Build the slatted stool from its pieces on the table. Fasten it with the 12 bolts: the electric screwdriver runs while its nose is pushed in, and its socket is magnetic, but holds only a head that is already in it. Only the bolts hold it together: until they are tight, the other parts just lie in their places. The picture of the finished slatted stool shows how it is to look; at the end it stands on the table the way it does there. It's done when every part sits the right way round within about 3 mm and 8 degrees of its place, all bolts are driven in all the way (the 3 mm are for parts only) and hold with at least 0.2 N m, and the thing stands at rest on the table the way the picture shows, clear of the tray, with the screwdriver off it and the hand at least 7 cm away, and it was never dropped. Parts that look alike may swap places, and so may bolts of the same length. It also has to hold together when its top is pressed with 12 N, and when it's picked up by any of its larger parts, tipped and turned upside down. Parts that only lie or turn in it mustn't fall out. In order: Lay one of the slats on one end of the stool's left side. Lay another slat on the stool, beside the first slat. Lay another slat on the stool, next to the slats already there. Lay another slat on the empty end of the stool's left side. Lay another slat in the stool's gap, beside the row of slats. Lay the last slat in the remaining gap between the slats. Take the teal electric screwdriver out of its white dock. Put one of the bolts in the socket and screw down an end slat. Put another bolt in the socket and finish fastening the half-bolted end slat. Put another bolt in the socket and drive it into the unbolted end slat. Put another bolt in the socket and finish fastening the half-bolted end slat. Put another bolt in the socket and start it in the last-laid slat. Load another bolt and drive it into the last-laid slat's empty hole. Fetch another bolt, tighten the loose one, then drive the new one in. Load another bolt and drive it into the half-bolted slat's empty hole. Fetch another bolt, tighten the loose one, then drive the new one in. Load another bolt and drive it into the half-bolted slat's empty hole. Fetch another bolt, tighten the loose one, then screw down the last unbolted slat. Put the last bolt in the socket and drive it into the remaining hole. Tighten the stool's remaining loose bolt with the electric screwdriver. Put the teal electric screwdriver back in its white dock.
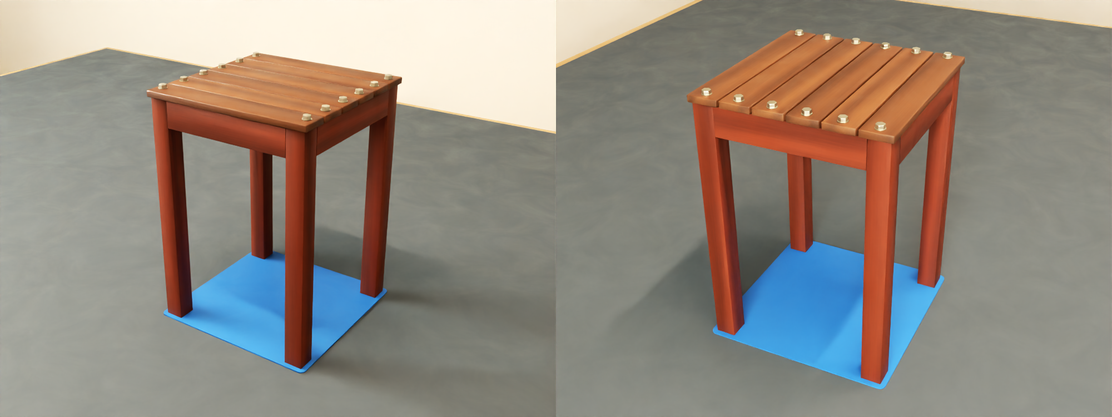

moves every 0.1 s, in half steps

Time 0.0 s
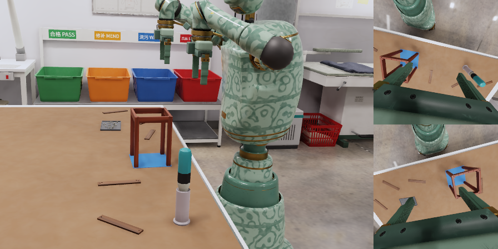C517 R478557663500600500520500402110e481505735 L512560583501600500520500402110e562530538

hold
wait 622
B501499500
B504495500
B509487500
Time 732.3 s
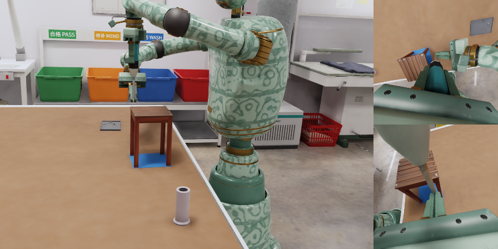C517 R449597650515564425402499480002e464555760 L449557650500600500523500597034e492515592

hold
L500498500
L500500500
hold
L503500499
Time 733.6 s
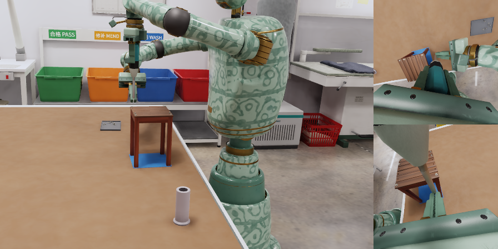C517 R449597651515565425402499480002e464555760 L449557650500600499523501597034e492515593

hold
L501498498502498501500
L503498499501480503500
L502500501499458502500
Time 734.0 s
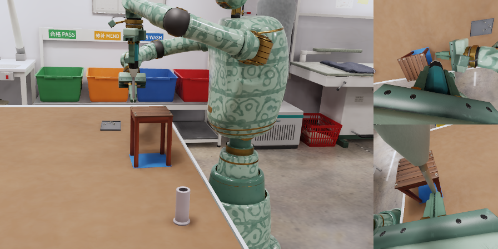C517 R449597650515565425402499480002e464555760 L449557650500600500518500598034e492515592

L502500501500442500500
L502500501500438500500
L502500501499456502500
L502500501
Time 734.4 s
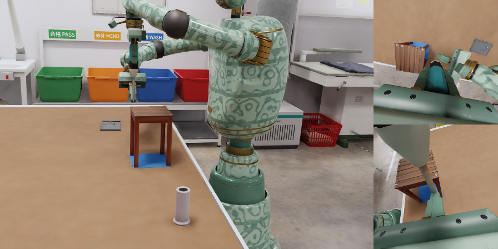C517 R449597650515565425402499480000e464555760 L449557650500600500479500598034e491517592

hold
hold
hold
hold
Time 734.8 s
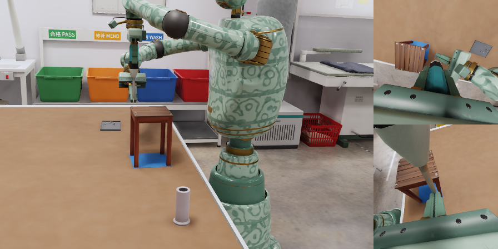C517 R449597650515565425402499480002e464555760 L449557650500600499478501598034e491517593

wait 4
L502498501502494501500
L502498501502474501500
L502498501500452500500
L502498501500440500500
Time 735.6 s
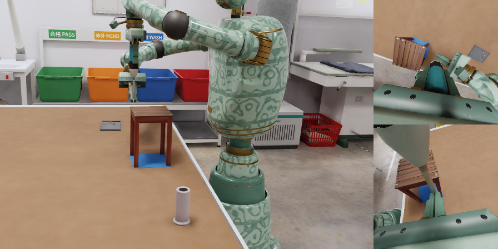C517 R449597650515564425402499480002e464555760 L449557650500600500461500592034e491517592

L502498501500442500500
L502498501502464501500
L502496501502486501500
hold
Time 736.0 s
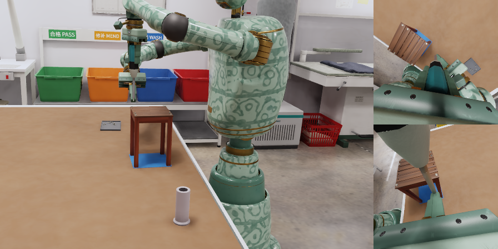C517 R449597650515564425402499480000e464555760 L449558650500600500437500578034e491519592

L502496501
hold
hold
hold
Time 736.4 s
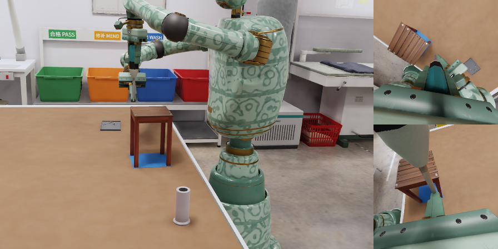C517 R449597650515564425402499480000e464555760 L449558650500600500437500578034e491519592

hold
hold
hold
R503498499
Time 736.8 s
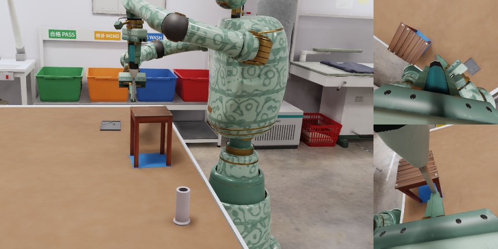C517 R449597651515564425402499480000e464555760 L449558650500600500437500578033e491519592

L500498500
L500496500
hold
hold
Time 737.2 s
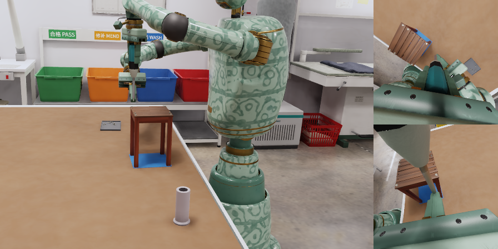C517 R449597650515564425402499480000e464555760 L449557649500600500437500578034e491519592

hold
L502500501
L502498501
hold
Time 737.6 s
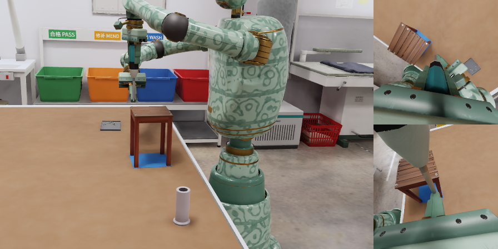C517 R449597650515564425402500480000e464555760 L449558649500600500437500578034e491519592

hold
hold
hold
hold
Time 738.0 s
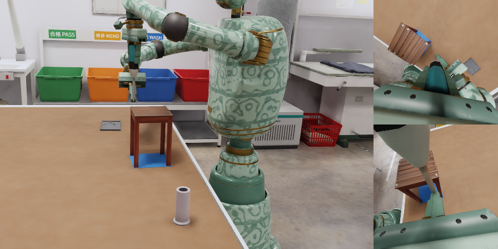C517 R449597650515564425402499480000e464555760 L449557649500600500437500578034e491519592

hold
R499496506
R496498514502498501514
R488504532506494507509 L502498501
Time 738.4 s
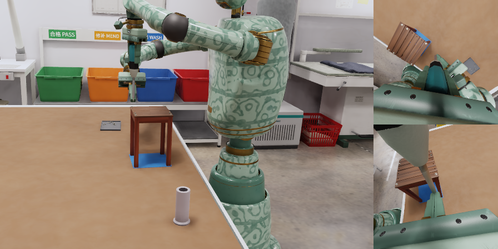C517 R449597652515565425402500480012e464555761 L449557650500600501437499578034e491519592

R479512552509490515500
R468528571513484524500 L502492501
R459540582518478532504 L503488499
R454546587521474536500 L505486485
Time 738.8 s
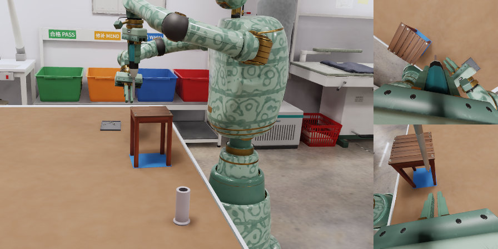C517 R442602665512573433406486468012e466552767 L449557650500600500437500578034e491519592

R455546590524474535500 L506486468
R457546590525472533500 L510488449
R459546591525470531500 L511490432
R458548593526470529500 L512492420
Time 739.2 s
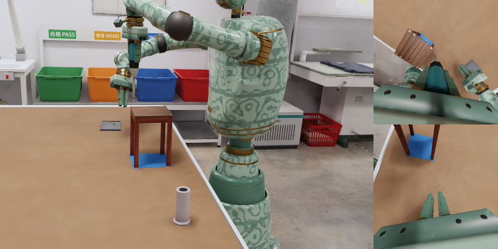C517 R433612684505585448420472447012e468549773 L450555640500600500437500578034e495517584

R456548592529470528500e504480511 L514492416
R456546592530468527500 L515494417e536504444
R457544590528468526500 L516496421498500499500
R457546590530466522500 L511500437
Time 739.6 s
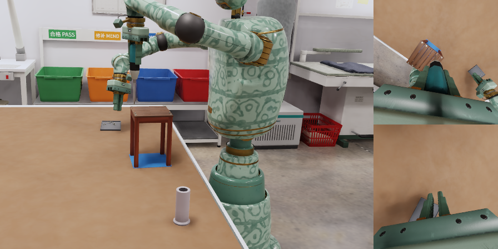C517 R424622704497594466441471425012e469547775 L453555622500600500437500578034e502518572

R454542591530466522500 L509496456
R459544591531466518500 L508496477
R460544594532466517500e498496490 L504496491
R459542591531466514500
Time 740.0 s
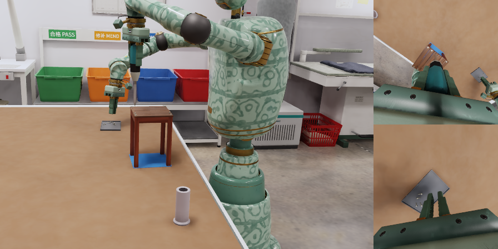C517 R414632723490598486465483408012e468547775 L454555616500600500437500578034e506518568

R459540587529468513500 L502496501
R467534568526474511500
R474522548518482508500
R487510525511490505500
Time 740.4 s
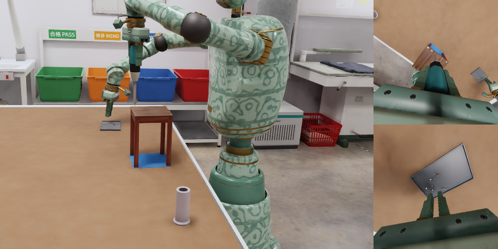C517 R407638738484599501485498401012e468548773 L454555616500600500437500578034e506518568

hold
hold
hold
R502500501
hold
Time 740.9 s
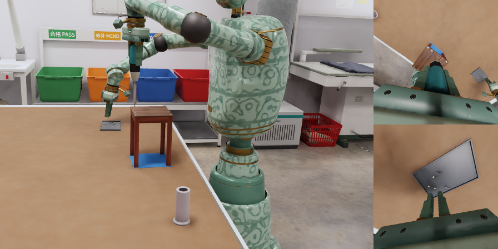C517 R406639739483599502486500401012e468548773 L454555616500600500437500578034e506517568

hold
hold
hold
hold
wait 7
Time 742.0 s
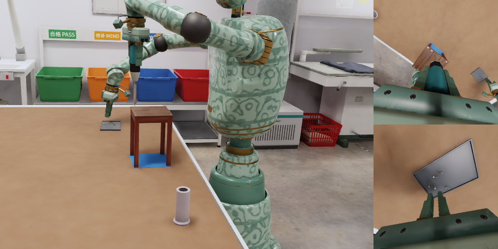C517 R406639739483599502486500401012e468548773 L454555616500600500437500578034e506517568

hold
hold
hold
hold
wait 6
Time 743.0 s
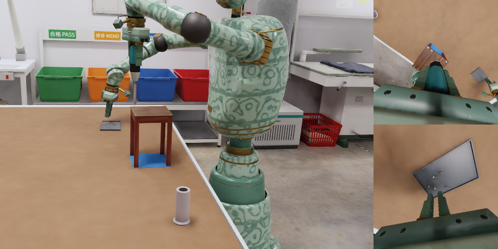C517 R406639739483599502486500401012e468548773 L454555616500600500437500578034e506517568

hold
hold
hold
hold
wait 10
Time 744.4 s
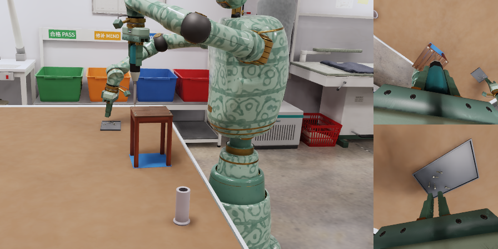C517 R406639739483599502486500401012e468548773 L454555616500600500437500578034e506517568

L500504500
L501512498
L501516498
L500516500
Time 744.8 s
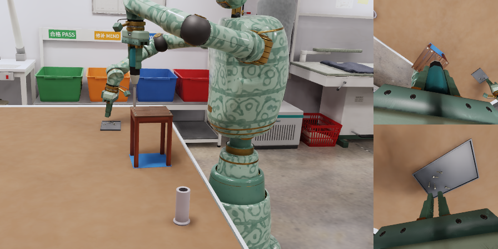C517 R406639739483599502486500401012e468548773 L454558616500600500437500578034e506519568

hold
L502502501
hold
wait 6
L503498499
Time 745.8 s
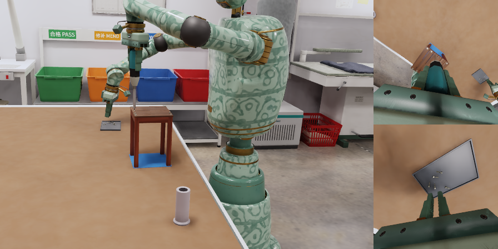C517 R406639739483599502486500401012e468548773 L454559616500600500437500578034e506520568

L501500498
L501500498
hold
L504498500
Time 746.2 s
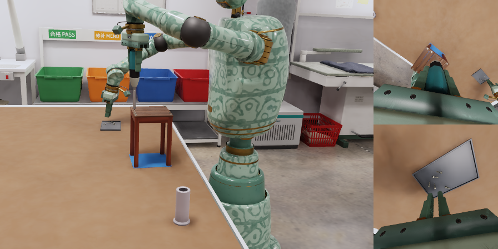C517 R406639739483599502486500401012e468548773 L454560616500600500437500578034e506521567

hold
L504498502
hold
L501498503
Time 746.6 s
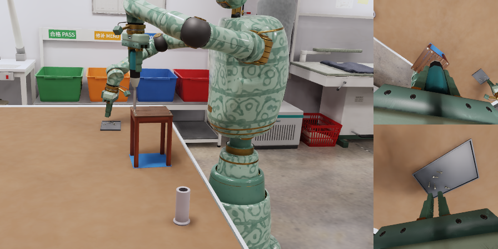C517 R406639739483599502486500401012e468548773 L454560616500600500437500578034e506521567

L502498501
hold
L502498501
hold
L502498501
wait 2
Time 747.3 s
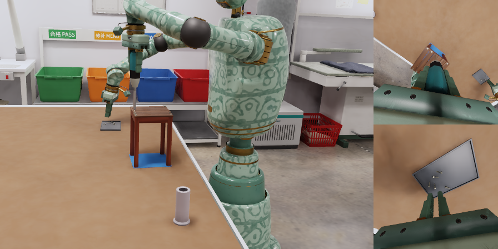C517 R406639739483599502486500401012e468548773 L454560616500600500437500578034e506521567

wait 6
L500498500
hold
L499500502
L500502500
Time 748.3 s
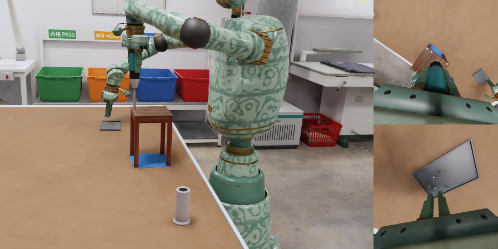C517 R406639739483599502486500401012e468548773 L454561616500600500437500578034e506521567

hold
L503500499
hold
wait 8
R500498500 L503498499
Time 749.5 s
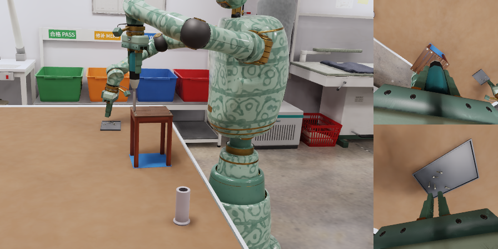C517 R406639739483599502486500401012e468548773 L454561616500600500437500578034e506522567

L503498497
L503498499
L503498503
L501498503
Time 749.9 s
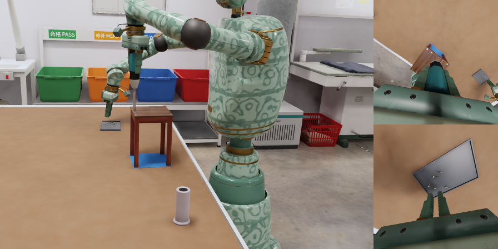C517 R406639739483599502486500401012e468548772 L454561616500600500437500578034e506522567

L498498499500500500500
L501498498
L506498501
L504498502
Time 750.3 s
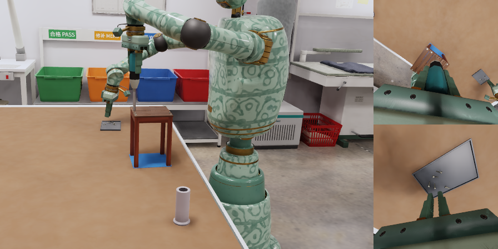C517 R406639739483599502486500401012e468548772 L454561616500600500437500578034e506522567

L499498502
hold
L502498501
L503500499
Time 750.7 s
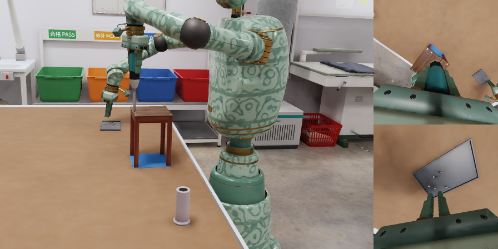C517 R406639739483599502486500401012e468548772 L454561616500600499437501578034e506522567

hold
hold
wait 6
L503498499
hold
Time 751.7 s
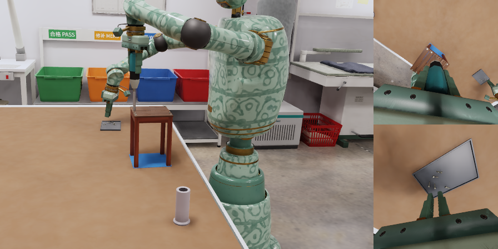C517 R406639739483599502486500401012e468548772 L454561616500600500437500578034e506522567

L502498501
L500498504
L500496500
L502496496
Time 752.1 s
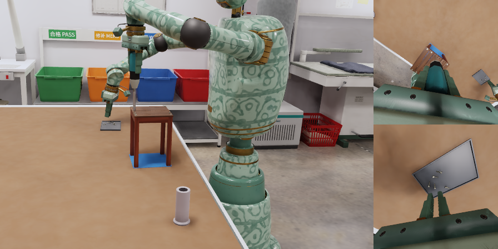C517 R406639739483599502486500401012e468548772 L454561616500600499437501578034e506521567

L505496498
L505498502
L501498503
L497498501
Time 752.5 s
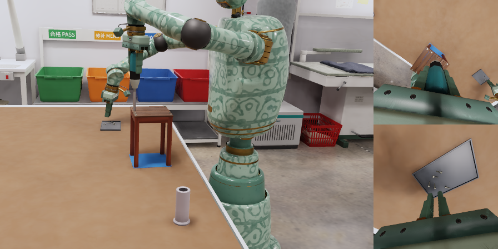C517 R406639739483599502486500401012e468548773 L454561616499600500437500578034e506522567

hold
L502498501
hold
hold
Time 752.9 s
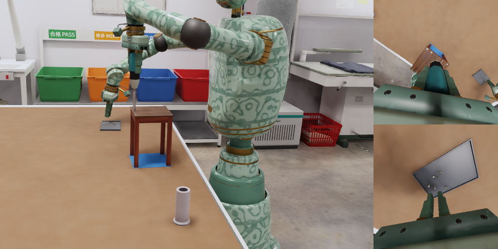C517 R406639739483599502486500401012e468548772 L454561616500600500437500578034e506522567

hold
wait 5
L503496499
L503492499
L503492497
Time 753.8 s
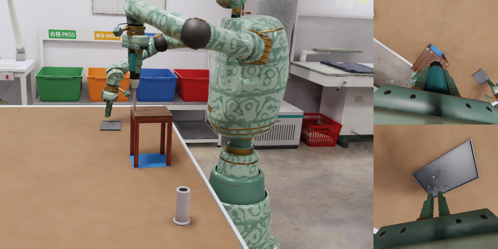C517 R406639739483599502486500401012e468548773 L454561615500600500437500578034e506522567

hold
L503498499
L502500501
hold
